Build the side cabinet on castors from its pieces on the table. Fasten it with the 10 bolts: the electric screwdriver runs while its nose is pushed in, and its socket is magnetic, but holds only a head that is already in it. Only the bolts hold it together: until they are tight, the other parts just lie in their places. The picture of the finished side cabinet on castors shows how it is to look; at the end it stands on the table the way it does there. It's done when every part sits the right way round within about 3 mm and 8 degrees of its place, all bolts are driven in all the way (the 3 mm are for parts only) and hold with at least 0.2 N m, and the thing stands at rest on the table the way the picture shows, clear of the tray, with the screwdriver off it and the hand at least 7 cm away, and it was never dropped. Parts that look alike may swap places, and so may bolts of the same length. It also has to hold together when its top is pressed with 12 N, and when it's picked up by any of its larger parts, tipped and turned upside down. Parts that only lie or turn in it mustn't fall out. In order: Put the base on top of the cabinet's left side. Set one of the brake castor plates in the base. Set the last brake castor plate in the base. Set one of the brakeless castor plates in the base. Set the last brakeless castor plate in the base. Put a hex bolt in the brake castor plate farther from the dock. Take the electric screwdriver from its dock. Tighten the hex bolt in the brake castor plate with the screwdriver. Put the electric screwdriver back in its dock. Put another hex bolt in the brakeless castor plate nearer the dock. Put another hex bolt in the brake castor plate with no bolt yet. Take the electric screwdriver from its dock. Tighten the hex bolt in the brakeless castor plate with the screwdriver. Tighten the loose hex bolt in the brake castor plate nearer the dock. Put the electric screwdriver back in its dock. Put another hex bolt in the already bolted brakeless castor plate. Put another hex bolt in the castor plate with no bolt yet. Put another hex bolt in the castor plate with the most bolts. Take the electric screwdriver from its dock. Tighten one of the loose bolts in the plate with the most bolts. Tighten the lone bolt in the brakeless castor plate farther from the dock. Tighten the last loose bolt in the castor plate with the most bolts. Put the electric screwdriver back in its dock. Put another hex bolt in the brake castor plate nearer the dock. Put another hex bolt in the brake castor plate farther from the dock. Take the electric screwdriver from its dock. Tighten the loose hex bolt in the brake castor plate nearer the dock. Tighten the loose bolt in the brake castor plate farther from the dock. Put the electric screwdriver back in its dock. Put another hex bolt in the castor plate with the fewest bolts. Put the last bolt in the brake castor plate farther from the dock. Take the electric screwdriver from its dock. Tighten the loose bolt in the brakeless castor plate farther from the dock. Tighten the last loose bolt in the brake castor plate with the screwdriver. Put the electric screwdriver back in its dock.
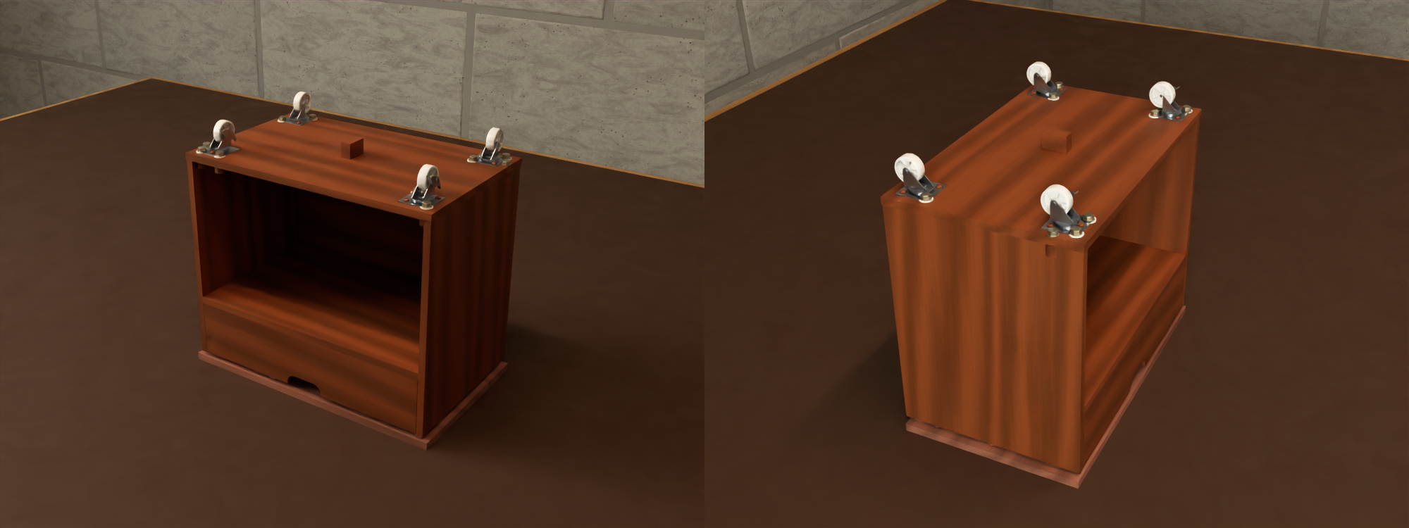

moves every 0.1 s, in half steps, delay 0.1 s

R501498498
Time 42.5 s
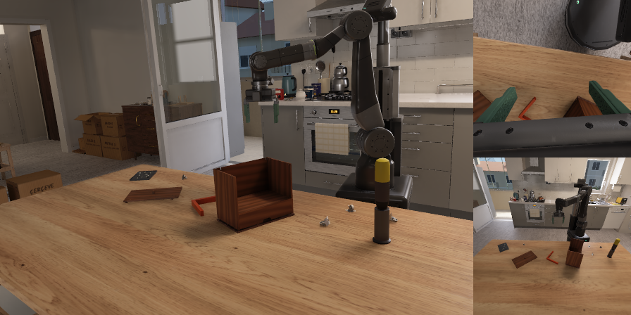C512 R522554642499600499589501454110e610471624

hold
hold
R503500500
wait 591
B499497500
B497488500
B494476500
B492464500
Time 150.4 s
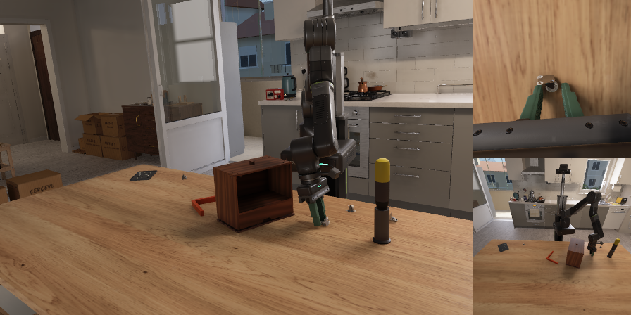C512 R556620537516598488437501422028e567479579

R499498502500500500497
hold
hold
R500498503500500500497
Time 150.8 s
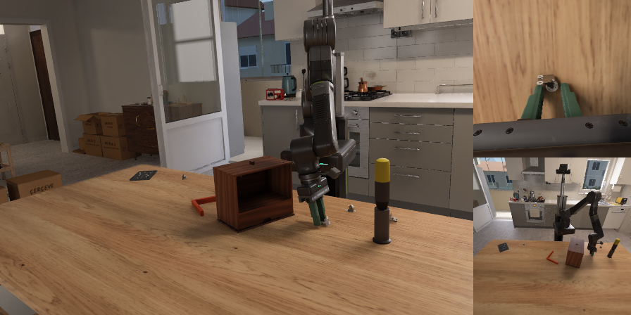C512 R556620537516598488437501422021e567478579

hold
R502498501500500500497
hold
hold
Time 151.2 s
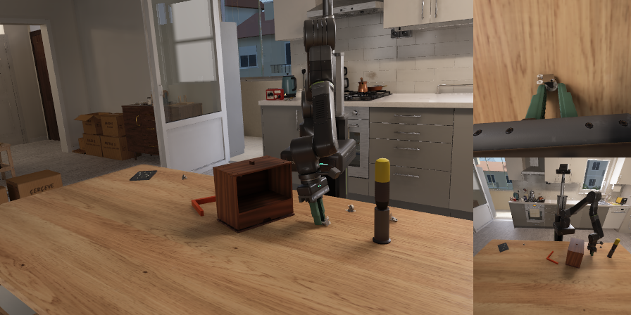C512 R556620537516598489437501422017e567478579

hold
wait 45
R500490503502498501500
R500484503505494504500
R501484506511488509500
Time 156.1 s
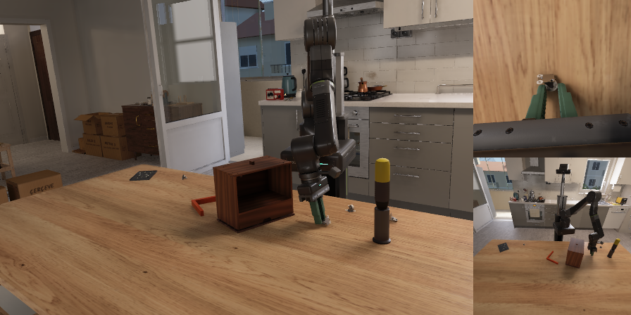C512 R556619537515598490438502422017e567478579

R501490506519484512500
R501492506522482517500
R499492507522480520500
R499492504520480520500
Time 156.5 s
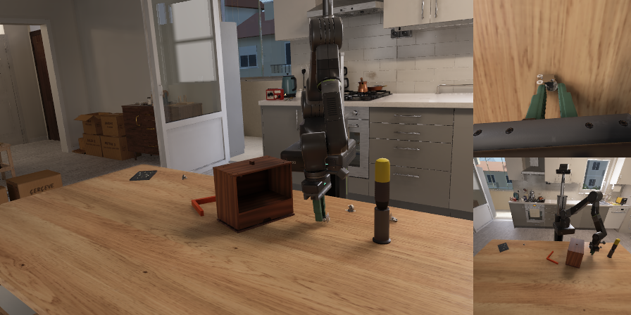C512 R557617538505600505448507415017e571478578

R498492506520480520500
R499492504520480523500
R499492502516480525500
R499494502515480527500
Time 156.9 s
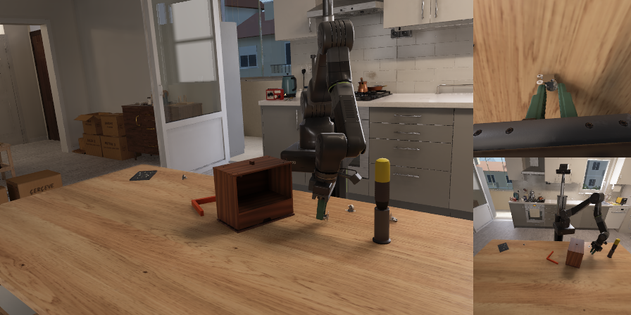C512 R557615539487597520460513409017e578481576

R499494502512480527500
R499492502509478527500
R499492502509478527500
R498494499508480529500
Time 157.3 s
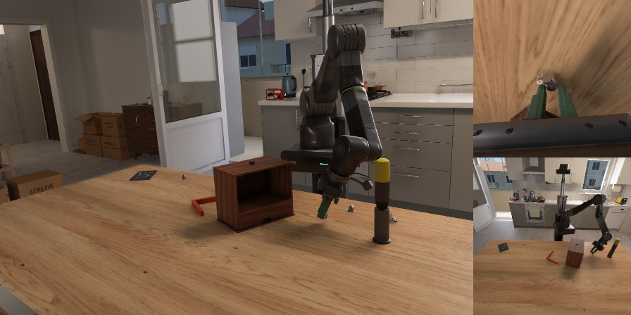C512 R556614539464590524472514405017e586484574

R500496497505480529500
R500494497501478528500
R498494496499476527500
R499494494499476527500
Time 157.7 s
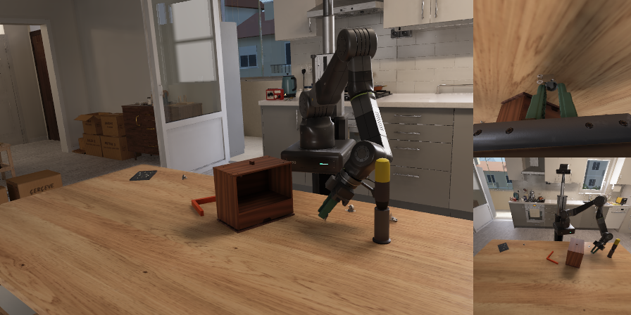C512 R556613538442579519485513402017e594488573

R501496493496476528500
R502498494493478525500
R501498496494480521500
R501498496495480516500
